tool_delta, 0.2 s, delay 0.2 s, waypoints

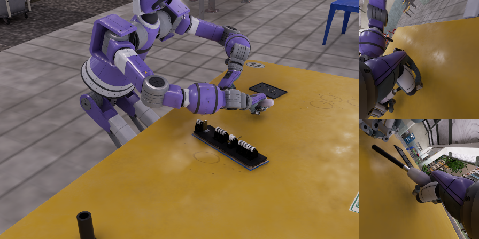R 315 890 1657, 53 84 11, 50 -41 76, 0, tips 35 64 102, 20 38 67, 5 37 67, -9 34 61. L 182 891 1773, 18 96 -23, 75 1 66, 0, tips 18 -40 106, 19 -53 107, 7 -45 63, -10 -43 55. Base. Camera 905, -2 48 88, 100 3 0

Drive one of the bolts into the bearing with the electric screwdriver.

R500500499500501501500t500502499i501509489m500509492r499509492 L503492507501498507500t500496498i501504498m500500500r500500500 B500500500
